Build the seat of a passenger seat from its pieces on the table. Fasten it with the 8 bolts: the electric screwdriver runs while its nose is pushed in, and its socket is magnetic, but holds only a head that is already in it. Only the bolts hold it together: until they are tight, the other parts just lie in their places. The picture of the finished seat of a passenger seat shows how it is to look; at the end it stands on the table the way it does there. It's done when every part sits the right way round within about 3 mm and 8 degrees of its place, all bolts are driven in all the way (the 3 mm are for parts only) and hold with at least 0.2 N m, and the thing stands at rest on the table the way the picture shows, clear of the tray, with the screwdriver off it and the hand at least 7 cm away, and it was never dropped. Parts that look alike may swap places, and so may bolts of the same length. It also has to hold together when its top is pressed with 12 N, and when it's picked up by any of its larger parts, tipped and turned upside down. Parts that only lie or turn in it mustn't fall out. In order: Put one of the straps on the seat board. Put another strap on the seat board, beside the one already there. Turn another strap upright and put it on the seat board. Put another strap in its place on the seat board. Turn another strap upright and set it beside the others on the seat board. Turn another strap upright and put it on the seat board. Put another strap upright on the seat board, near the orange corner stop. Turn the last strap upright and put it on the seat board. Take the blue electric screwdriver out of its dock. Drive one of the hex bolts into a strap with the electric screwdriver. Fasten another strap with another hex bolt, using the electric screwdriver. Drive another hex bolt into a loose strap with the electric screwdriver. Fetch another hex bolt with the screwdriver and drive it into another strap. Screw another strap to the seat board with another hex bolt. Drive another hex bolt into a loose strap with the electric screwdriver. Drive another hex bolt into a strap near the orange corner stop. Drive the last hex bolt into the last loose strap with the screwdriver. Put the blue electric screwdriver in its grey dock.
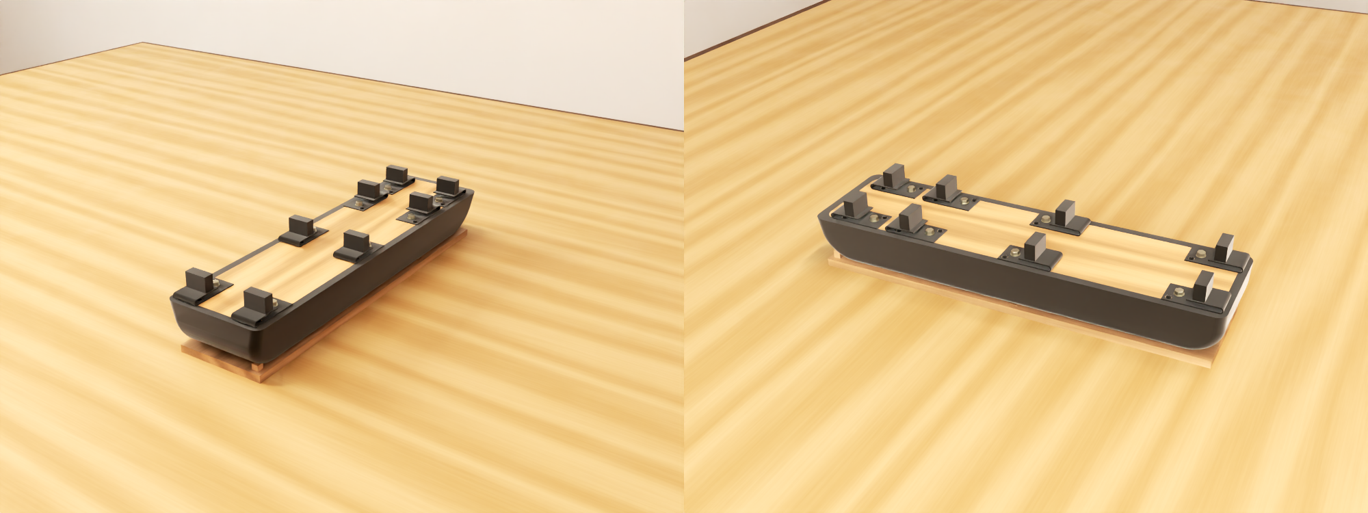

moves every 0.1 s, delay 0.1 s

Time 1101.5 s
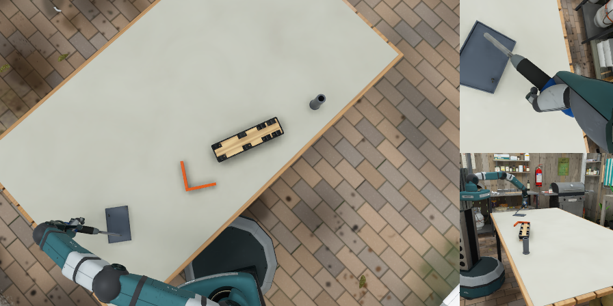C584 R348832221506579561477561424000t536563603i519535571m506536569e420729184

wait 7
Ri502510487
hold
hold
hold
hold
hold
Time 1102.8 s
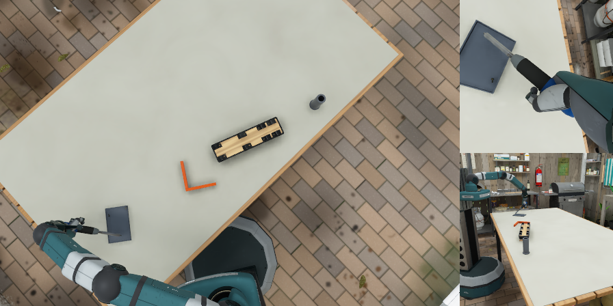C584 R348831221506579561477561424000t536563603i520535571m506536569e420729184

hold
Rm500509486
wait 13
Ri501510487
hold
hold
hold
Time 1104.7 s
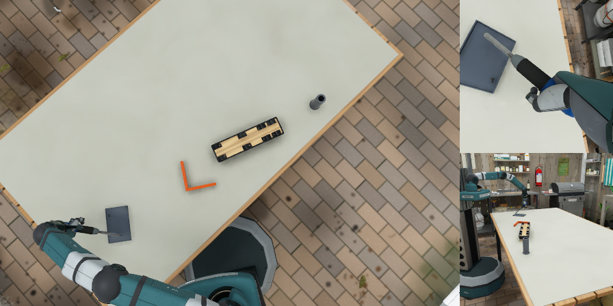C584 R348831221506579561477561424000t536563603i519535571m506536569e420729184

hold
hold
hold
Rm501509485
hold
hold
hold
hold
hold
hold
hold
Ri502510487
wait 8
R501499500
R504496501
R508491504500501501500
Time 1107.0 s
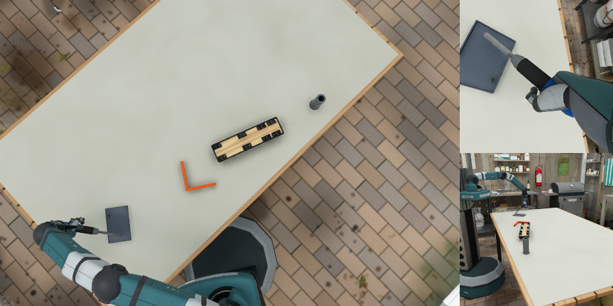C584 R348832221506579562477561424000t536563603i520535571m506536569e420729184

R517484508501503503500
R527479511501505504500
R536477515502506505500m500509485
R543479518502507506500
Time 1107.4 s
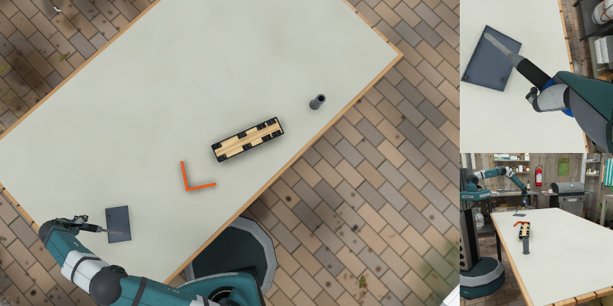C584 R355826224505578563471561426000t536563603i520535571m506536569e424716186

R547483520502508506500
R549486520503509506500
R549488520503509506500
R549488519503509506500
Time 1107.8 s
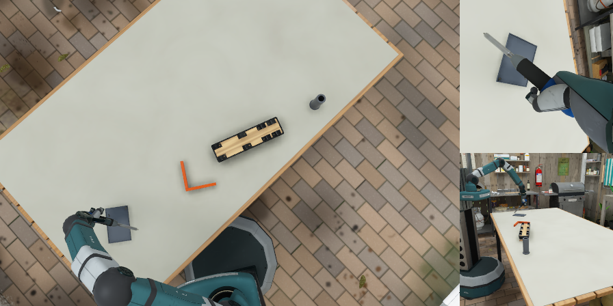C584 R374819233505575566457561434000t536563603i520535571m505536569e434697190

R550487520503510506500
R551486520504510506500
R550486521504511506500
R548487522504511506500
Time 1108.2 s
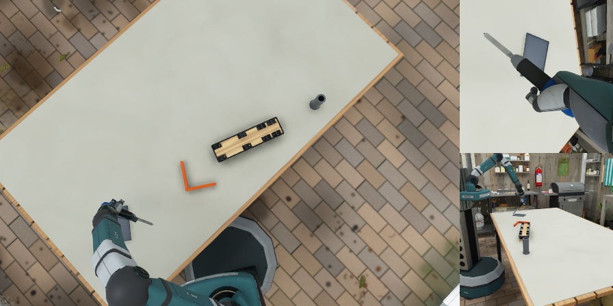C584 R395813242507572569442559445000t536563603i520535571m505536569e446685193

R548487523505511506500
R549487522505512506500
R549488521505512505500
R548489522505512505500
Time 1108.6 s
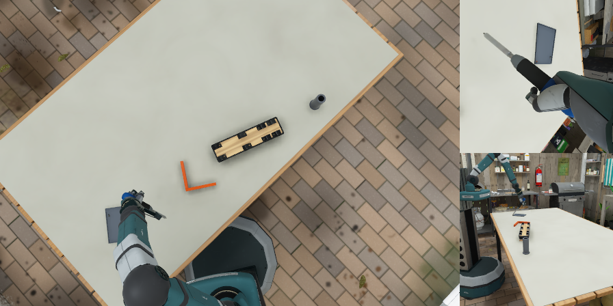C584 R416808251512567573428556460000t536563603i520535571m505536569e458677196

R547489523506512505500
R548488523506512505500
R549487523506513504500i501510487
R549487523506513504500
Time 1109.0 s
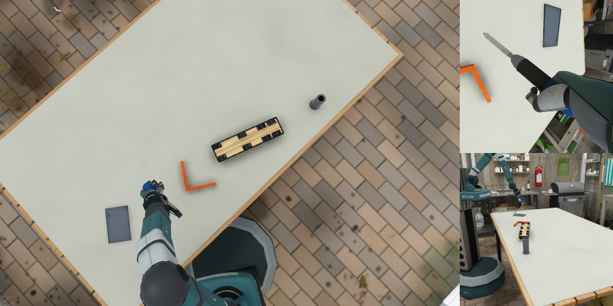C584 R436803260520562576418553479000t536563603i520535571m505536569e468673198

R549487524507513504500
R550487523507513503500
R551487523507513503500
R550488523507513503500
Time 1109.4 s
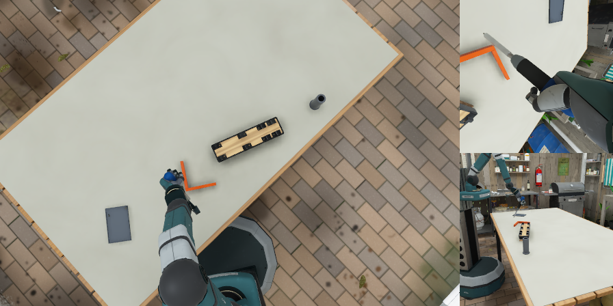C584 R457798269531556577413549500000t536563603i519535571m505536569e478670200

R550489523507513503500
R550489524507513502500
R550488524508513502500m501509486
R550488523508512502500
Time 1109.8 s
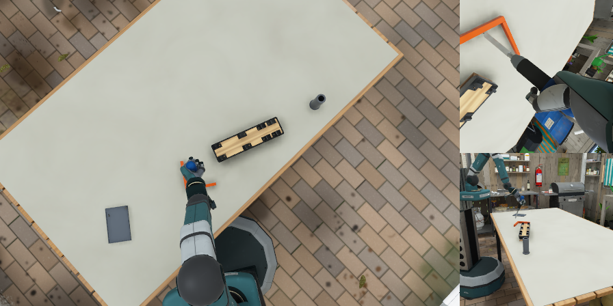C584 R478792279543549576413543522000t536563603i519535571m505536569e487670202

R549489523508512501500
R548489524508512501500
R548488524508511501500
R549488522508511501500
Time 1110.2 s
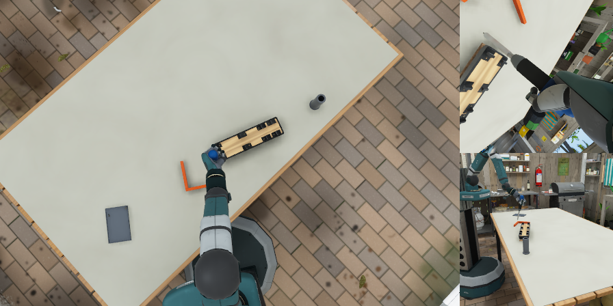C584 R498787289555541573417537542000t536563603i519535571m506536569e496671205

R549489521508511500500
R548491522508510500500
R546498521507509500500
R542505518506508500500
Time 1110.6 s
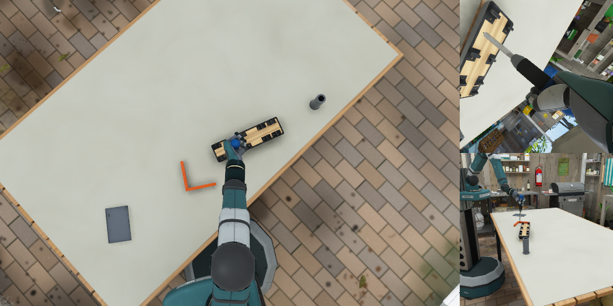C584 R519783298566533568425530558000t536563603i519535571m506536569e504674209

R532511514505506500500
R521515509504504500500i502510487
R511513505
R503509502
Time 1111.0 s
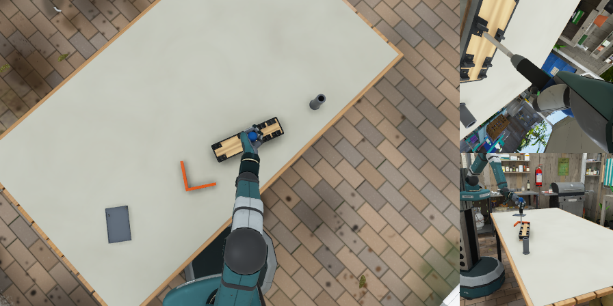C584 R534787304572527564431525567000t536563603i520535571m506536569e510681216

R500504500
hold
hold
hold
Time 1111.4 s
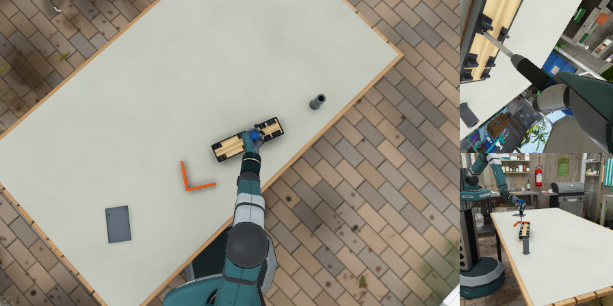C584 R535789304572526564431525568000t536563603i520535571m506536569e511683217

hold
hold
R499499500500500501500
hold
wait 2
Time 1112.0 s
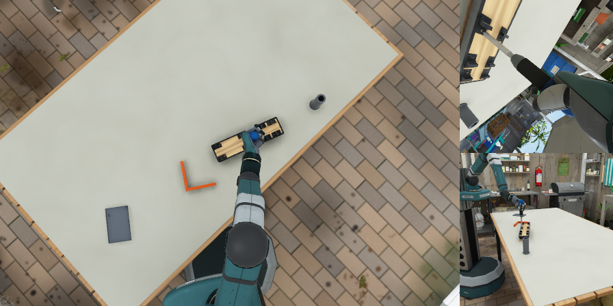C584 R535789304572527564431525568000t536563603i520535571m506536569e511683217

hold
hold
hold
Rm500509485
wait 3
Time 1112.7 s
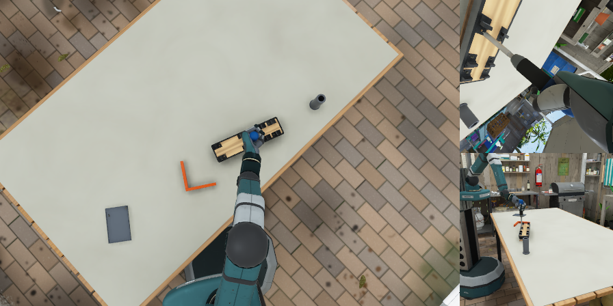C584 R535789304572527564431525568000t536563603i520535571m505536569e511683217

hold
hold
hold
hold
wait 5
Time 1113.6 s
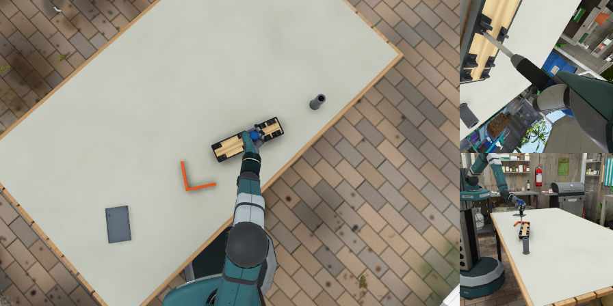C584 R535789304572527564431525568000t536563603i520535571m505536569e511683217

Ri501510487
hold
hold
hold
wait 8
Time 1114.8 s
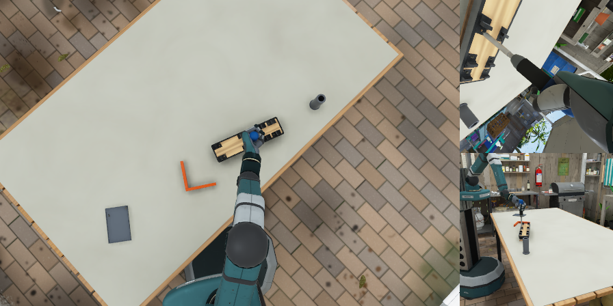C584 R535789304572527564431525568000t536563602i519535571m505536569e511683217

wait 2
R500500500
R500502500
R499504500
R499505501i502510487m501509486
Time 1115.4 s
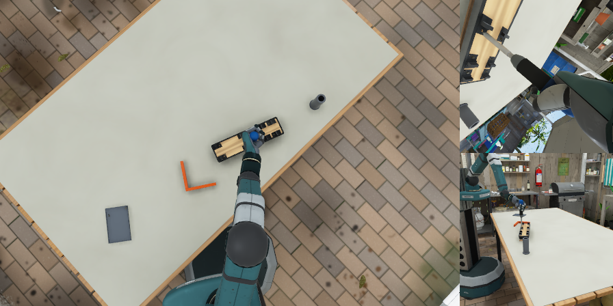C584 R535790305572527564431525568000t536563602i519535571m505536569e511684218

R499504501
R499504500
hold
R499501500
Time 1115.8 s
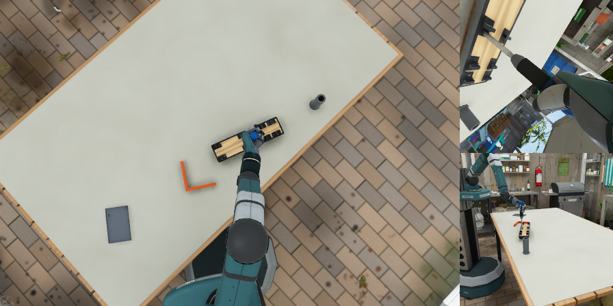C584 R535792305572527564431525568000t536563603i520535571m506536569e511686219

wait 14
Rm500509485
hold
hold
hold
hold
Ri501510487
hold
hold
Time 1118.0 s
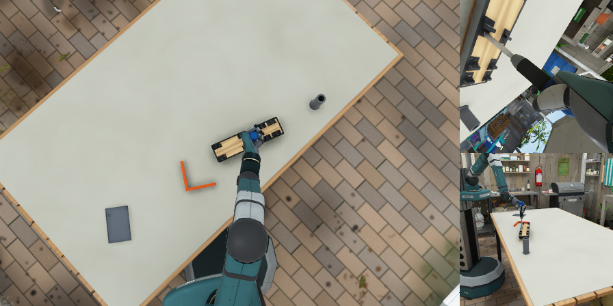C584 R535792305572527564431525568000t536563602i520535571m505536569e511686219

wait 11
Ri502510487
hold
hold
hold
hold
hold
hold
hold
R500500500
R500501500
R500501500
R498501499
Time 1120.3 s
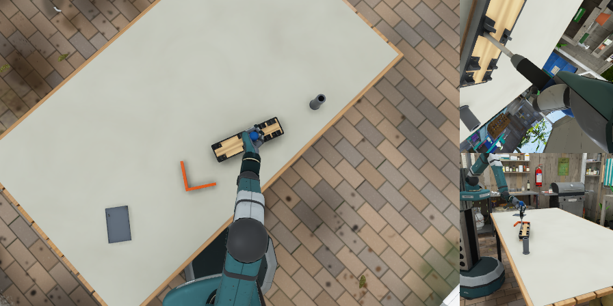C584 R535792305572527564431524568000t536563603i520535571m505536569e511686220

R496501497
R498501497m501509486
R506501500500501500500
R507501503
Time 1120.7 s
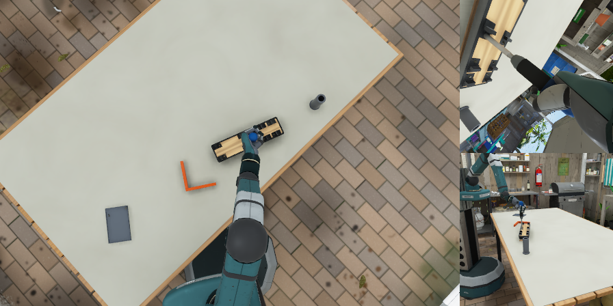C584 R534793304572527564431525568000t536563603i520535571m505536569e511686220

R498501505499499501500
R493501502
R498500494
R503500493501501500500
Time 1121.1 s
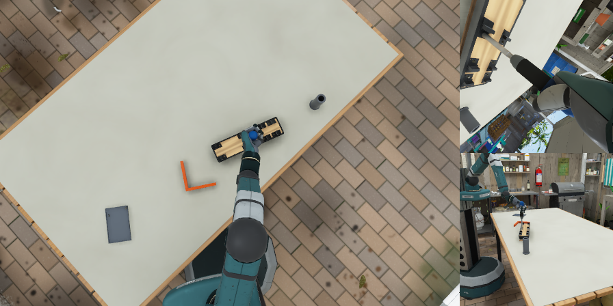C584 R534793305572528564431525568000t536563603i520535571m506536569e511686220

R505501502
R503501507
R500501503
R498501498
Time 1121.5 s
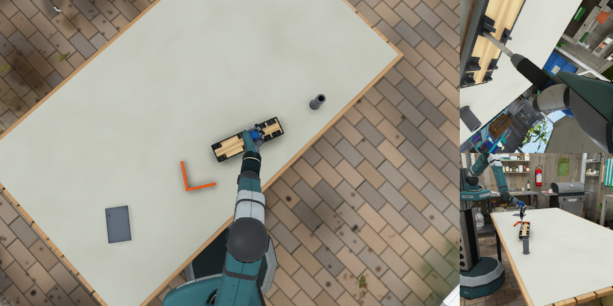C584 R535793306572528563431524568000t536563603i520535571m506536569e511686220

R499502498500499499500
R500504500
R501504500500500500500i501510487
R501504500
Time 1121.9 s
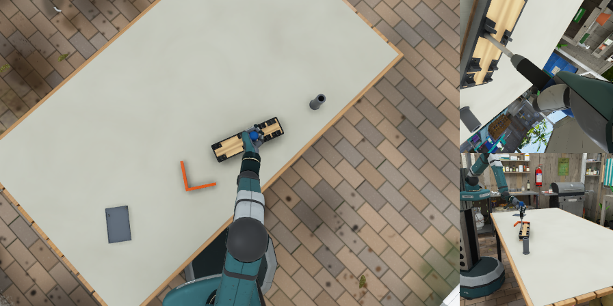C584 R535793305572528563431525568000t536563603i520535571m506536569e511687220

R501504500
R501505500
R501505500
R501505500
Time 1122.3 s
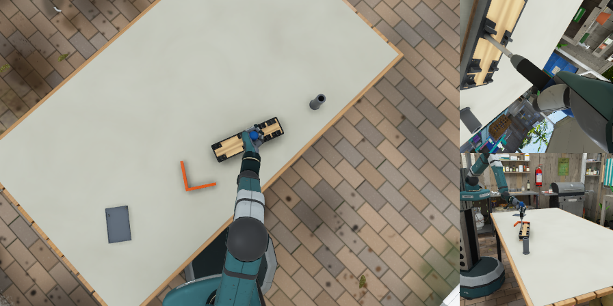C584 R535794305572528563431524568000t536563603i519535571m505536569e511687220

R502506500
hold
hold
hold
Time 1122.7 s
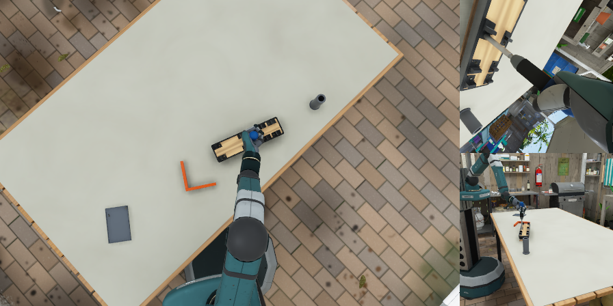C584 R535794305572529563431524568000t536563603i519535571m505536569e511687220

Ri502510487
R502505499
hold
hold
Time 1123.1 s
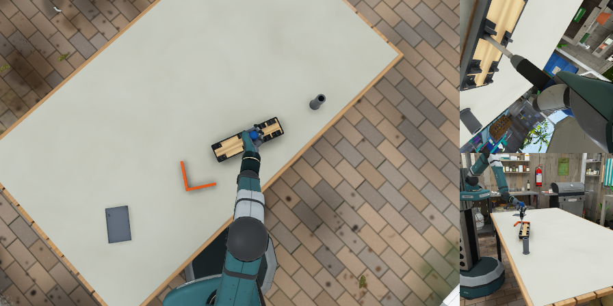C584 R534794305572529563431525568000t536563603i519535571m505536569e511687221

hold
hold
hold
hold
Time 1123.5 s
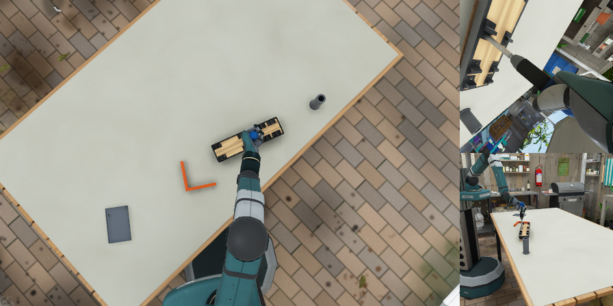C584 R534794305572529563431525568000t536563603i519535571m505536569e511687221

hold
hold
hold
hold
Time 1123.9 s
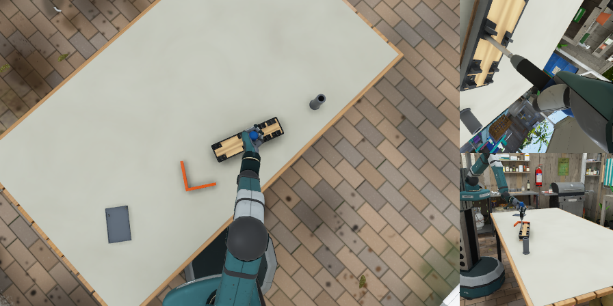C584 R534795305572529563431525568000t536563603i519535571m505536569e511687221

R502504500i502510487
hold
hold
R502504499
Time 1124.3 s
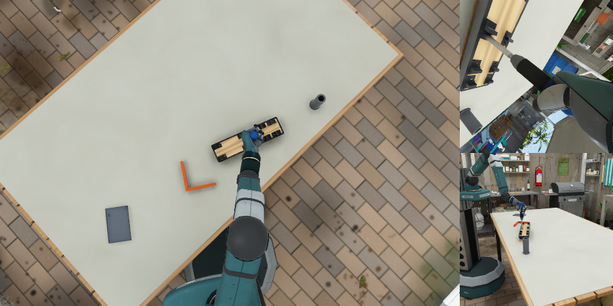C584 R535795306572529563431525568000t536563603i520535571m505536569e511688221

hold
R503505499
Rm501509485
hold
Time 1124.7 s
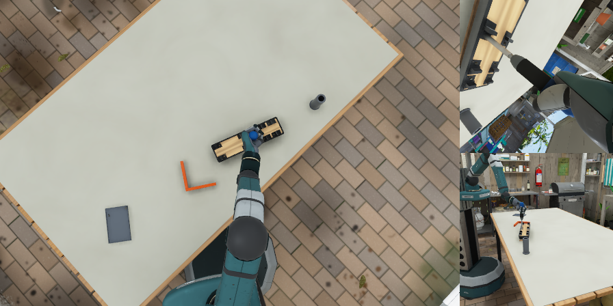C584 R534795306572528563431525568000t536563603i519535571m505536569e511688221

hold
hold
hold
hold
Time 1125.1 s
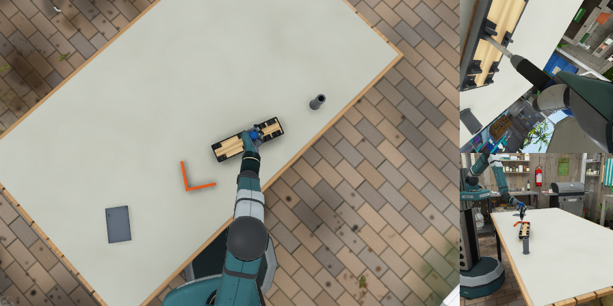C584 R534795305572529563431525568000t536563603i519535571m505536569e511688221

hold
hold
hold
Ri503511488
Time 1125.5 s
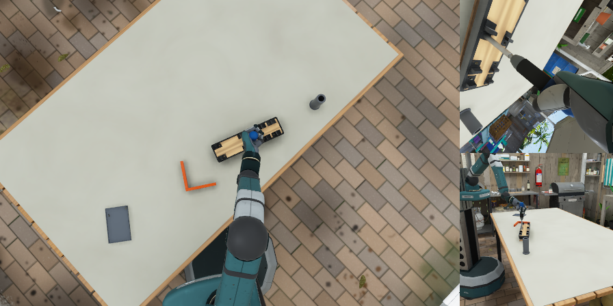C584 R534795305572529563431525568000t536563603i519535571m505536569e511688221

R502504499
R502503499
R501501498
R500499497502500499500
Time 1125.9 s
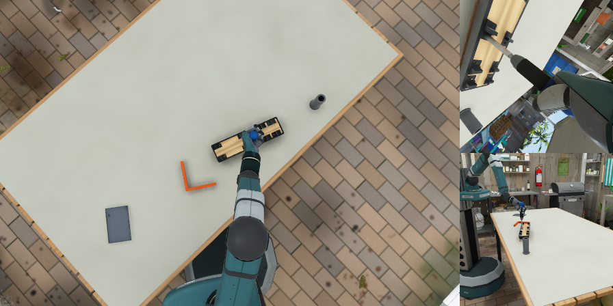C584 R535795305572529563431525568000t536563603i520535571m505536569e511687221

R501498497502500500500
R503498499501501502500i502510487
R508500500499503505500
R513503502497505508500
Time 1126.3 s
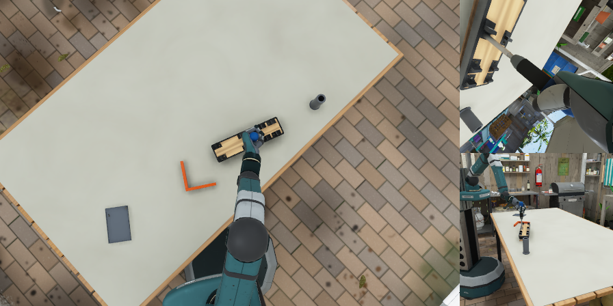C584 R535794305573529562431523569000t536563603i520535571m506536569e511687220

R515504503495507510500
R516505503494507511500i501510487
R516506503493508511500
R516508504493508512500
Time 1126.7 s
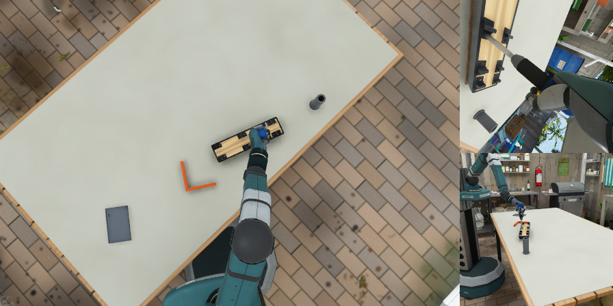C584 R542796306573543553436520574000t536563602i520535571m506536569e514686219

R515508504493508512500
R515508504492508511500
R511505504494506509500
R506499503496504506500
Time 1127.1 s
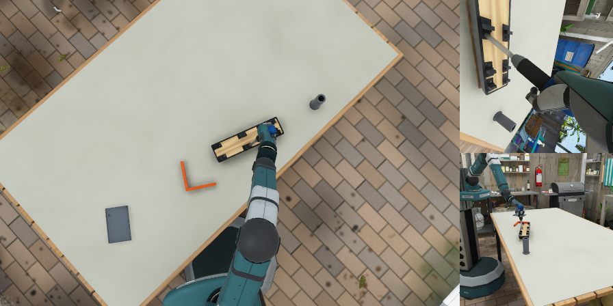C584 R549801307571559539442518580000t536563603i520535571m506536569e517687219

R501492501498501502500
R496485499501499499500
R494484499502498498500
R494487499502498498500m500509485
